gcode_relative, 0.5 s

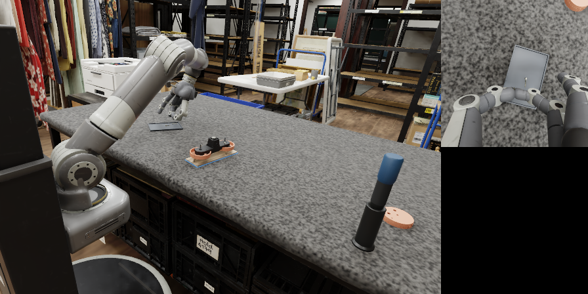R 589 180 49, -34 17 -93, 33 94 6, 0, tips 0 -11 158, 30 94 176, 0 8 160, -30 95 176. Base. Camera -236 -680 427, 75 53 -40, 60 -80 7

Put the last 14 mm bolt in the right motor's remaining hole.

G91 G1 X-13.8 Y-28.0 Z24.7 A-2.0 B-5.3 C-22.8 S0.0
